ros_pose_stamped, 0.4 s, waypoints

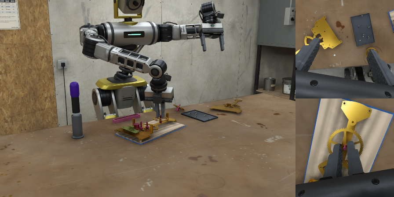R 509 -75 58, -19 18 -97, 69 72 0, 11. L 399 287 306, 41 -11 -90, -26 -97 0, 83. Base. Camera 1568 -701 450, -85 46 -25, 47 88 -1
right_pose: {position: {x: 0.5089, y: -0.0750, z: 0.0584}, orientation: {x: -0.368, y: -0.921, z: -0.048, w: 0.120}}
right_gripper: {position: 0.0106}
left_pose: {position: {x: 0.3985, y: 0.2867, z: 0.3065}, orientation: {x: 0.968, y: -0.126, z: 0.216, w: 0.030}}
left_gripper: {position: 0.0829}
base: {forward: 0.0000, left: 0.0000, turn_left: 0.000}

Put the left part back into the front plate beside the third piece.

right_pose: {position: {x: 0.5088, y: -0.0747, z: 0.1058}, orientation: {x: -0.368, y: -0.921, z: -0.049, w: 0.120}}
base: {forward: 0.0000, left: -0.0001, turn_left: -0.001}
